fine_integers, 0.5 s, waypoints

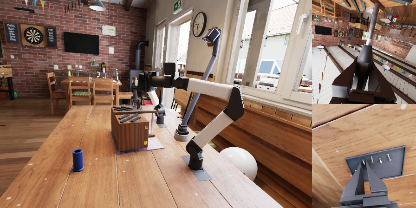R 156 -751 15, 0 0 -100, 9 100 0, 12. L 313 55 341, 72 -69 -7, 70 72 -2, 34. Camera 474 923 483, -28 -93 -24, -96 27 7
15555,-75077,1503,1424,31361,-59,1199,31327,5497,34139,6194,15613,-5977,3416

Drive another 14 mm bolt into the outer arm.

15540,-74969,1502,1436,31368,10,399,31326,5497,34155,6187,15602,-5980,2275
